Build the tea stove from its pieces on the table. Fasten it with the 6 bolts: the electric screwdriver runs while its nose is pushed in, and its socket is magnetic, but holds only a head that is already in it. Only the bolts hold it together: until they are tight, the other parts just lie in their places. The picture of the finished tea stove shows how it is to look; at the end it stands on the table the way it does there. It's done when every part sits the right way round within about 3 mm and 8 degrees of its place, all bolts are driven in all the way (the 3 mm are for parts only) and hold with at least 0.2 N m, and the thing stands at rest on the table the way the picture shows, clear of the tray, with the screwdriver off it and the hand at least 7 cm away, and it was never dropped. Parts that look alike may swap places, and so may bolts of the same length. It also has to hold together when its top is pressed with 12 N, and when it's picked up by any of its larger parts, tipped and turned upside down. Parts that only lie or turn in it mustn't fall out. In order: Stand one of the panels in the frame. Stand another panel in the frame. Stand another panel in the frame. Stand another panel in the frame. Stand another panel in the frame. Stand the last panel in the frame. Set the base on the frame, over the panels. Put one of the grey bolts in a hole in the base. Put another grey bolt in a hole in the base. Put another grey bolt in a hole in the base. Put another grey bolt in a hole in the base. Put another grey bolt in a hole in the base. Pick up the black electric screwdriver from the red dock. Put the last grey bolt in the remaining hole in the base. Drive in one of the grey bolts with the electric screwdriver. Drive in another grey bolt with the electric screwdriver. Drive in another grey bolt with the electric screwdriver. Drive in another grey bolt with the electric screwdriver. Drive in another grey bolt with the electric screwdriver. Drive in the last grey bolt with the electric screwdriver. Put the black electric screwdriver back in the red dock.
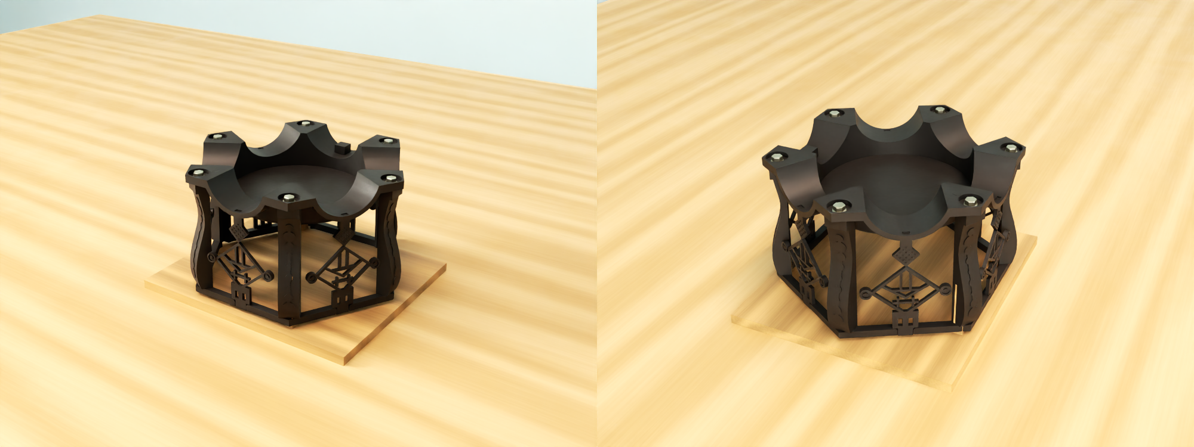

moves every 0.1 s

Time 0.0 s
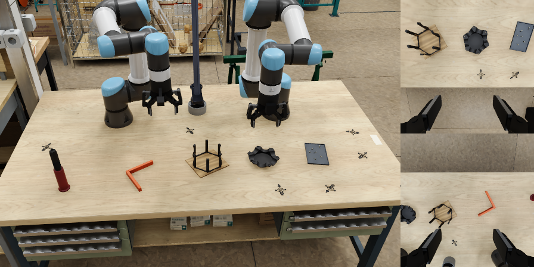C538 R462708543501600501400501494085 L559722540500600500600500506085

hold
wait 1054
R503502500500500499500 L501504499
R508505501500500496500 L504509497501500500500
R518510503501500492500 L508519494503499500500
R528514505501500489500 L511529491505499501500
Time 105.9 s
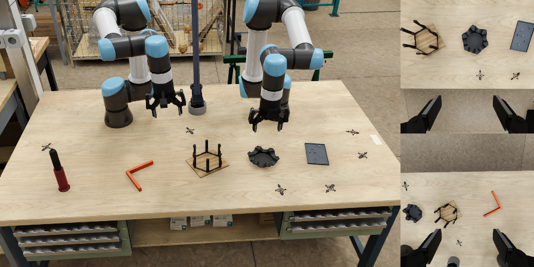C538 R468711543509600501401509494085 L561727538500600503600500506085

R535519505501500486500 L514538490506499501500
R539522505501500483460 L515540490506499500460
R541524505501500481460 L515541489506499500460
R542525505500500481460 L515543487506499501460
R542524505500500481468 L516544487506499501476
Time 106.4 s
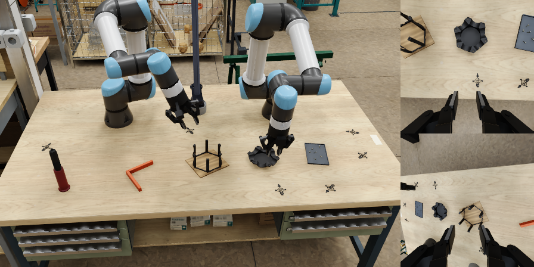C538 R489723546539592503408539495036 L569750532498599516600501508025

R541523505501500481500 L515543489506499500500
R540522506501500481500 L515542489506499500500
R540523507501500481500 L515542488506499500500
R539522507501500482500 L514541489505499500500
R536521507501501483500 L513538491505499500500
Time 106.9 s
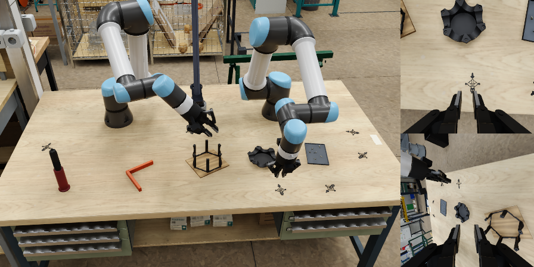C538 R511735550566575505425566496025 L577773526497596527599500510020

R529517506500501486500 L511532494503499500500
R523514504500500489500 L507527497501500500500
R516509502500500491500 L503519499
R510506501501500494500 L501513500500500500500
R505503501 L500506500
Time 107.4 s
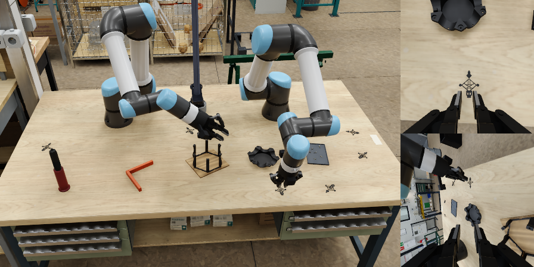C538 R520740551576564505436577497025 L580785525497595530599500511020

hold
hold
hold
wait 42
L501504500
L502509500
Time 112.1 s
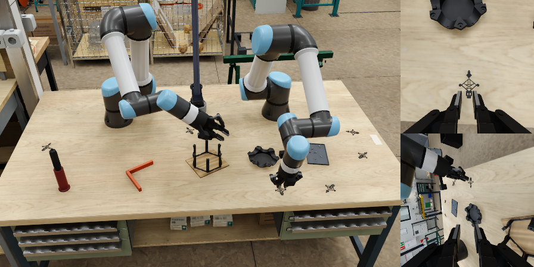C538 R520741551577564505436577497025 L580785525497596529599500511020

L503513501
L503513500
L502512500
L500509500
L500506500
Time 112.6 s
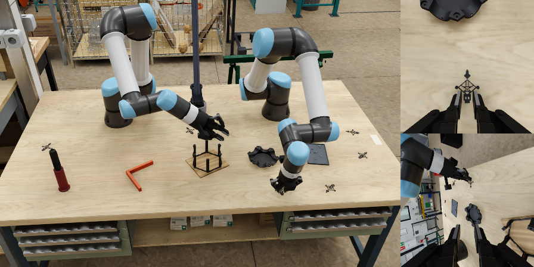C538 R520741551577564505436577497025 L581792525497596529599500511020

L500505500
L501504500
hold
hold
L500501500500500500490
hold
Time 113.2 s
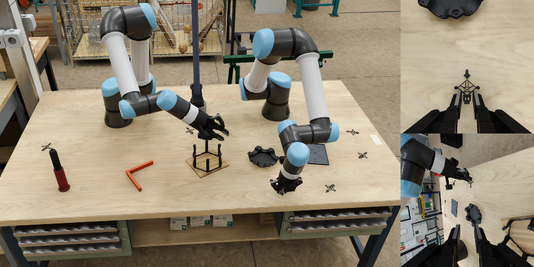C538 R520741551577564505436577497025 L581793525497596529599500511018

hold
hold
hold
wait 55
L499496501
L498490502
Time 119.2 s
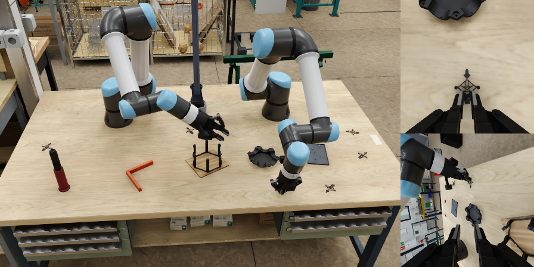C538 R520741551577564505436577497025 L581793525497596529599500511013

L493482505499493503500
L488477510499483506500
L483476514499476509500
L478479518500471511500
R501501500 L477481519502469513500
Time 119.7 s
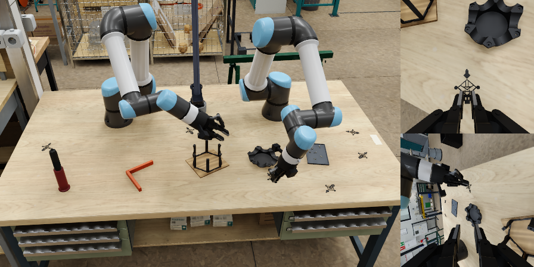C538 R520741551577564505436577497025 L574782531477594524590511542013

R503503500 L477481519504469515500
R507506500 L477482519506470516497
R510508500 L477481519508470516500
R512510500 L477481519510471516500
R514512501 L476480519511472517500
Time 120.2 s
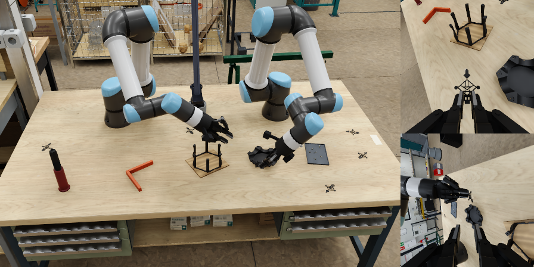C538 R524744551577564505436577497025 L561772542443582511548522585013

R513513502 L477480520513473519500
R511510501 L478480519514475519500
R510510501 L481483517514479517500
R510510501 L483486514512483515500
R511510500 L489490510509488512500
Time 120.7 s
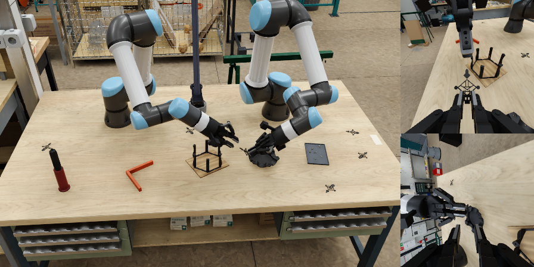C538 R531750552576564506436577497025 L550762551419559498502507600013

R511508500 L493493507506493508500
R510508501 L496497503
R510509502
R509508501 L500500500500500501500
R507507500
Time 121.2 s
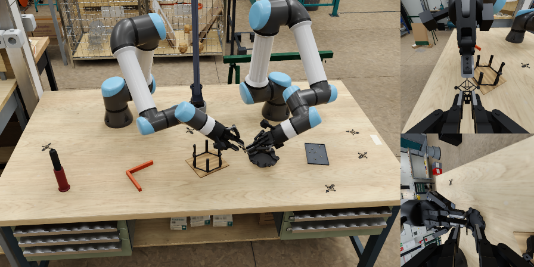C538 R536755552576564506436577497025 L548760553416553495495501600013

R505504500
R504502500
hold
hold
hold
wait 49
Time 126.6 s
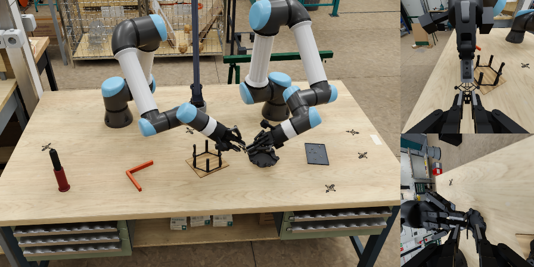C538 R538756552577564505436577497025 L548760553415553495495501600013

R500500500500500500486
R501500500
R502501500500500500488
hold
R501500500
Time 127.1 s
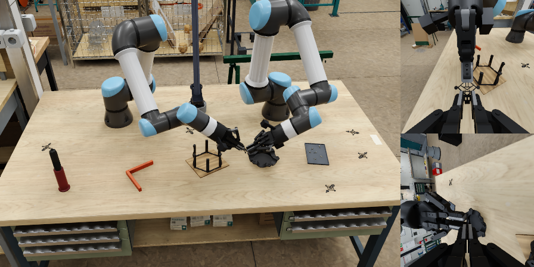C538 R538756552577564505436577497002 L548760553415553495495501600013

hold
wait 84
L499500500500500500507
hold
hold
hold
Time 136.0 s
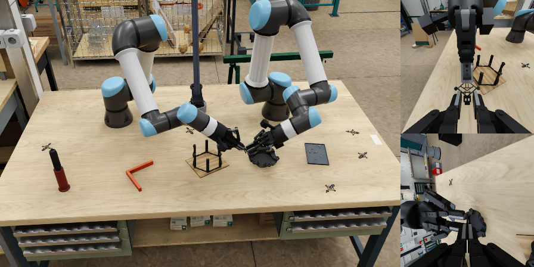C538 R538756552577564505436577497002 L548760553416553495495501600020

hold
hold
L503499500
L508495501
R498501502500500502500 L516492500
R496503505500500506500 L525490498
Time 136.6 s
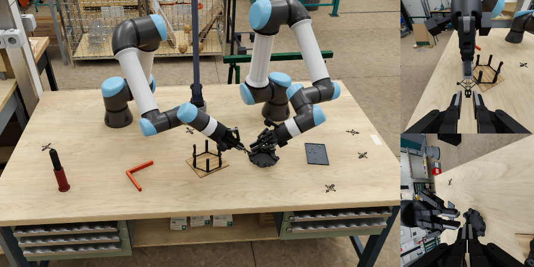C538 R538757553575566505434575497002 L553758553415553495495501600020

R493506511499500514500 L534493496502498497500
R488511518499501523500 L541501494506494491500
R484513523499501530500 L546508491508491488500
R482514526499501533500 L548512490508490487500
R481513526498501534500 L549515489508489486500
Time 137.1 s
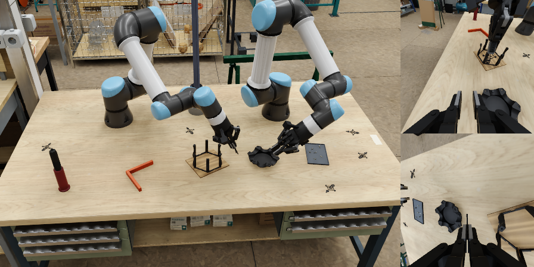C538 R531764564538592504408538497002 L577760549427568491481492598020

R480513524498501534500 L549517489507488485500
R480515521498501530500 L550518489507487486500
R483518516499501521500 L549516489506487486500
R486521510500500512500 L549516488505487486500
R488523505 L550516487505486486500
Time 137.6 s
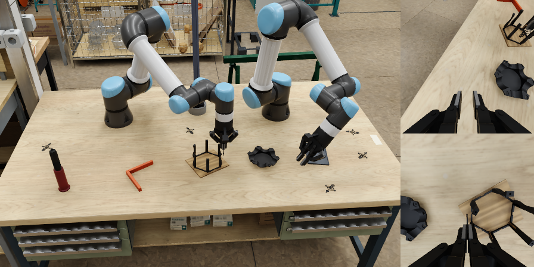C538 R521774572500600502400500497002 L604769542449584485456489589020

R490520502 L550516487504486486500
R494513500 L549515488503486486500
R497507500 L548514488503486487500
R499503500 L547515488502486487500
L540518490501488489500
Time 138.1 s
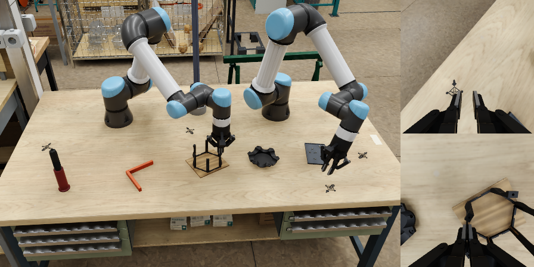C538 R519779573500600502400500497002 L630777536473594480434497575020

L526521494501492493500
L514520496500495496500
L506515498
L502510499
L500505499500500499500
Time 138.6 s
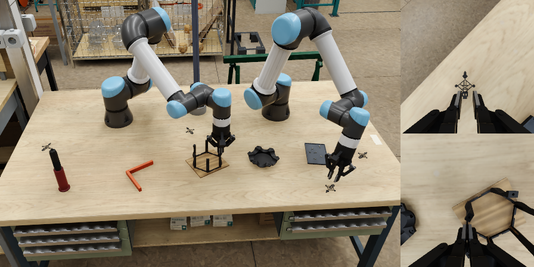C538 R519779573500600502400500497002 L635785535479596479429500570020

hold
hold
hold
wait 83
R501501499499500502500
R502502499499501503500
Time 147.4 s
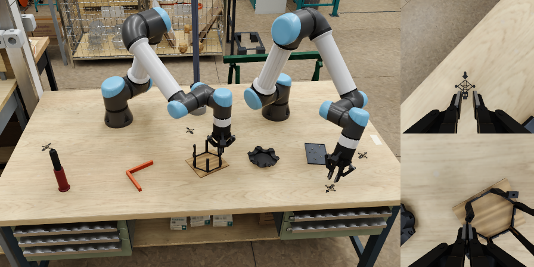C538 R519779573499600502400499497002 L635785535479596480429500571020

R501503500
R500502500499500500500
hold
R500501500
R500502500
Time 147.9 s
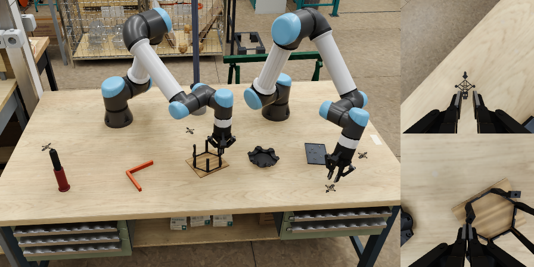C538 R519780573498600501400498498002 L635785535479596480429500571020

R500503500
hold
R500502500
hold
hold
R499501500
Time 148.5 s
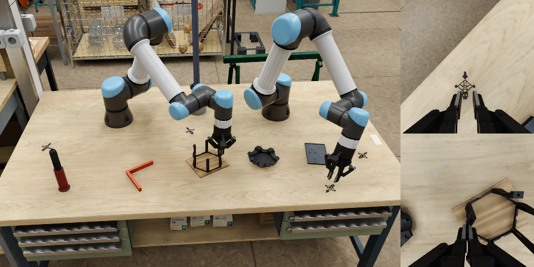C538 R519781573498600501400498498002 L635785534479596480429500571020

hold
R499503500
hold
R499504500
R499504500
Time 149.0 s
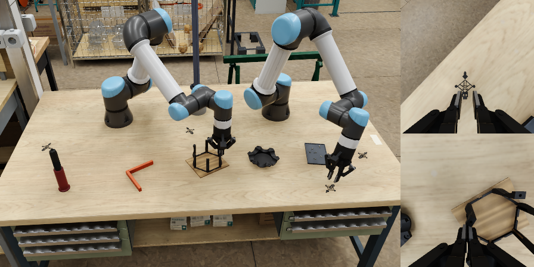C538 R519782573498600501400498498002 L635785534479596480429500571020

hold
R500500500500500500500
hold
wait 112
R500500500500500501509
R499500500
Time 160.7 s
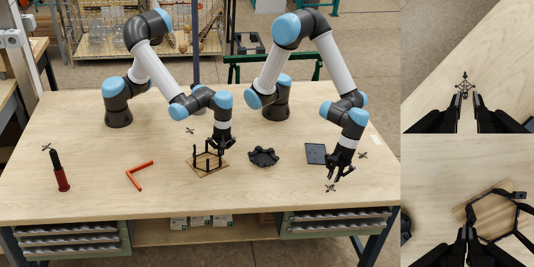C538 R519782573498600501400498498005 L635785535479596480429500571020

hold
L501504500
L503510499
L503513499
R500500500500500500506 L503512499
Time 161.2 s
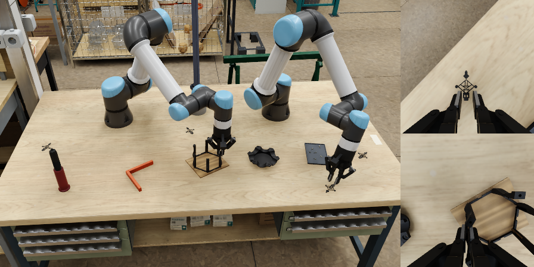C538 R519782573498600501400498498005 L636789534479596480429500571020

L502510500
L501508500
R501497500 L500506500
R501492500 L500506500500500500490
R501484500
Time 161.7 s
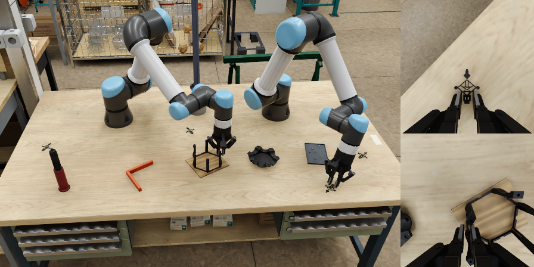C538 R519780573498600501400498498011 L637793534479596480429500571013

R500478500
R500471499
R500467498
R502469492
R505474484
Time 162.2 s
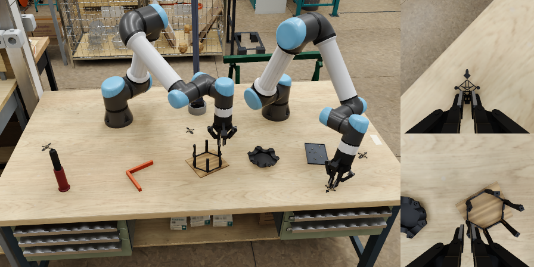C538 R519767572498600500400498498011 L637793534479596480429500571013

R506481481
R505487482
R504493486
R503495490
R501497494
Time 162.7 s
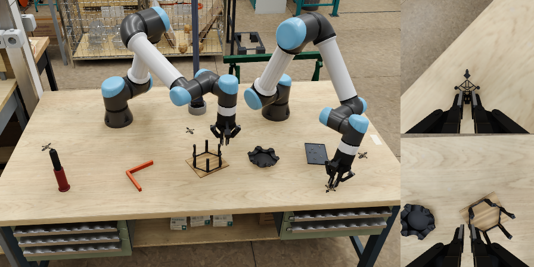C538 R522758563498600501400498498011 L637793534479596480429500571013

R500499498
hold
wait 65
L500500500
L499494500
L495487501500501500500
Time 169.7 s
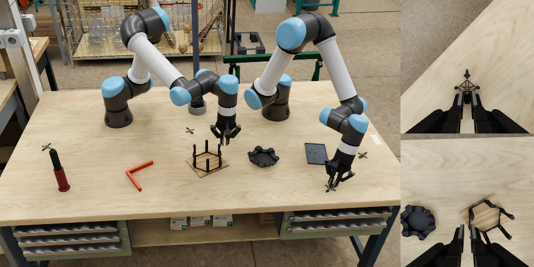C538 R522758562498600501400498498011 L636792534479596480429500571013

L484480503499504503500
R500500500500500499507 L471478505499507506500
R501499499500500498500 L460480508499510508500
R501498498501500495500 L454483510499512510500
R502497497501499491500 L451485511498512511500
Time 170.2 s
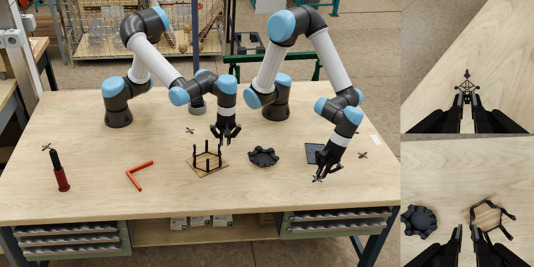C538 R522758562501600501400501498018 L620782538466592481440494580013

R503496496501499487500 L451485511498512512500
R504495494501500483500 L450485511497512512500
R504494493501500481500 L450485510496512512500
R504493493501499479500 L450485510496512512500
R504493493501499479500 L450485511496512512500
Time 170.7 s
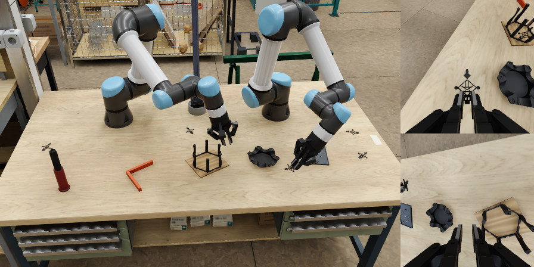C538 R525755559532595503405532497018 L593774543445582486461490591013

R504493493501499479500 L450484510496512512500
R504493493501499479500 L451485509495511513500
R504493492501499478500 L450485509494511513500
R505493492501500479500 L450485510494510513500
R505496494501500481500 L454486509494509512500
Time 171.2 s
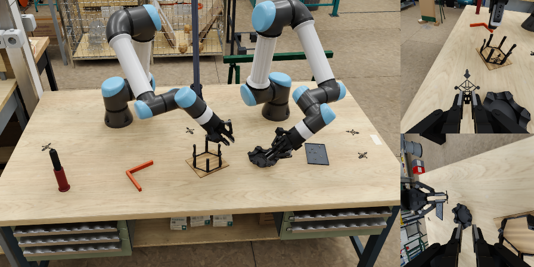C538 R527750555565576504424565497018 L566765549426567491482493598013

R506498495501499483500 L458487509495509511500
R508501495500499489500 L465490508496507510500
R511504496500500494500 L473492506496505508500
R512507497 L482494504497504506500
R512509498 L490496503498502504500
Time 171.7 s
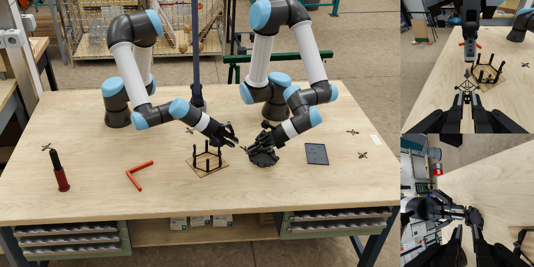C538 R531751552577564505436577496018 L550760552417555495494499600013

R512509499
R511509500 L498500500
R509508501
R507506501 L500500500
R505504500
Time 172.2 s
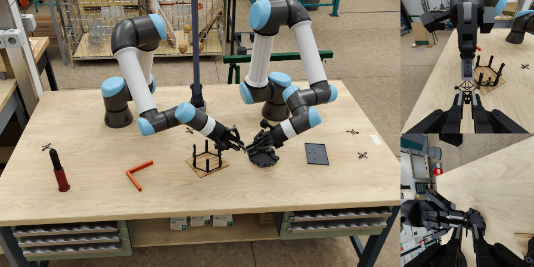C538 R537755552577564505436577496018 L548760553416553496495500600013

R504503500
hold
hold
hold
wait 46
R500500500500500500493
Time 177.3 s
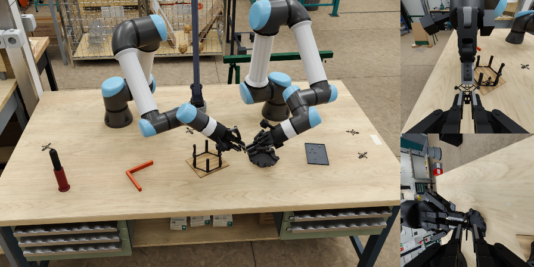C538 R538756552577564505436577496018 L548760553415553496495500600013

R500499499
R500498499500500500485
hold
hold
hold
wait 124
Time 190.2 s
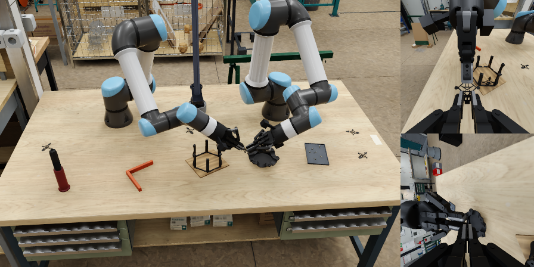C538 R538756552577564505436577496002 L548759553415553496495500600013

L500501500500500500507
hold
hold
hold
hold
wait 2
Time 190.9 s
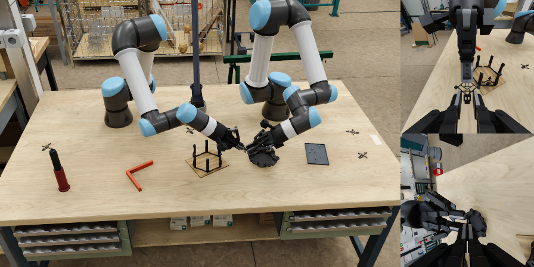C538 R538756552577564505437577496002 L548760553415553496495500600020

L505497500
R500500501 L511494501
R498497504498498503500 L521491502
R495492508495495506500 L529490504499502498500
R489485518490491511500 L538494506492508493500
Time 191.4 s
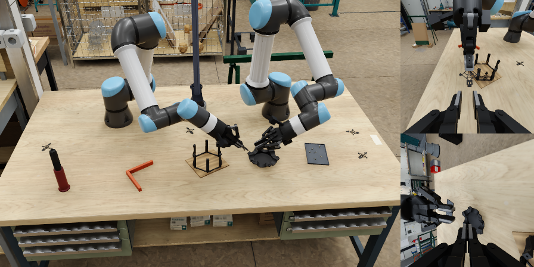C538 R537754554574567505434575491002 L556756554416554496495501600020

R483482527486487516500 L545501508485515489500
R479484535485483519500 L548507509482519486500
R475489541485480522500 L550512510481521485500
R474496543486479523500 L551511511481523485500
R475504542487478523500 L551509511483524484500
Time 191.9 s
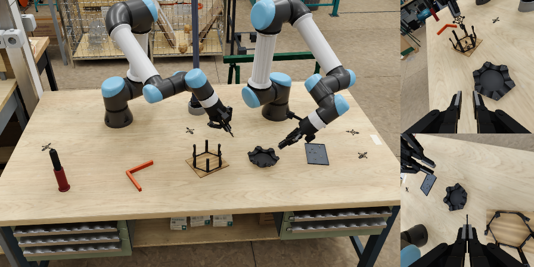C538 R524749575544590503424539447002 L585760559432573501537532587020

R476517538489476523500 L551509512484525484500
R478529533491475523500 L552511513485526485500
R483536525494477522500 L551511513487526486500
R487538518496478521500 L551510512489527486500
R490536509498483516500 L551510512490528486500
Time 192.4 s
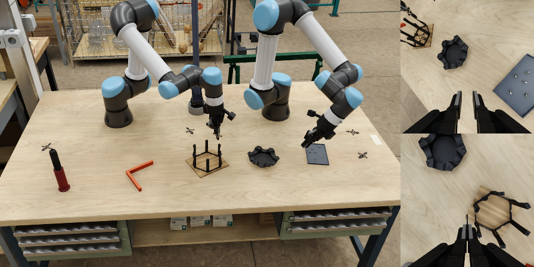C538 R515763589508600501444506417002 L610765565452588507576537554020

R492532502499490509500 L551511511491529486500
R494528497499496504500 L551511512492529487500
R495525494 L551511512494530487500
R496518494500500500500 L552510512495530487500
R497512496 L553509511497531487500
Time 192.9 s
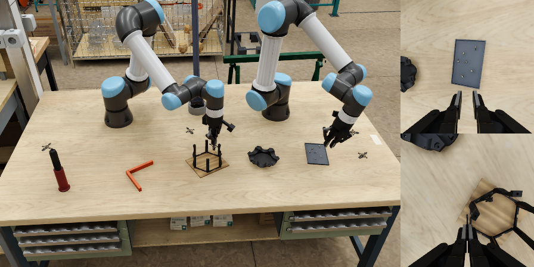C538 R512778587500600501452501412002 L641771573481597513598520494020

R499505498 L552509511499531488500
L551509511500530488500
L551510511501530488500
L550510511503531488500
L547510510504530489500
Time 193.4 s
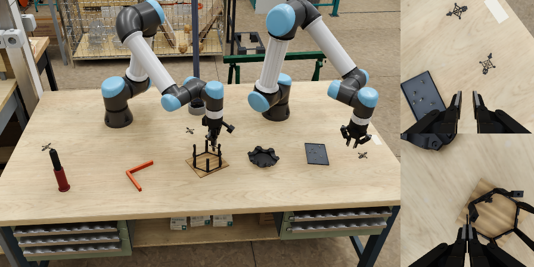C538 R512779587500600501452501412002 L668776578509598517581503441020

L544511510505527490500
L534515508505520492500
L521519504503512495500
L511518502
L504513501
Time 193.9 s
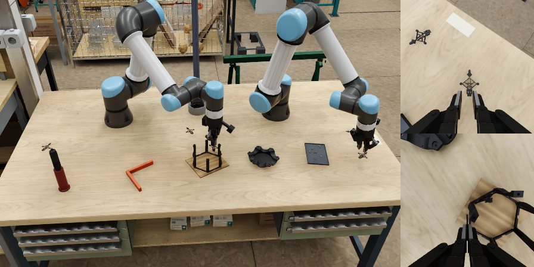C538 R512779587500600501452501412002 L682784581521596519564501423020

L501506500
hold
hold
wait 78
R499501499499500501500
R499502498498500501500
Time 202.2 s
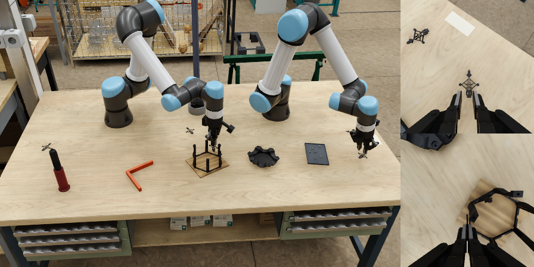C538 R511779587499600500452500412002 L682785581522596519564500423020

R499502498498500501500
R499502498
R499502498
R500503499
R500503499
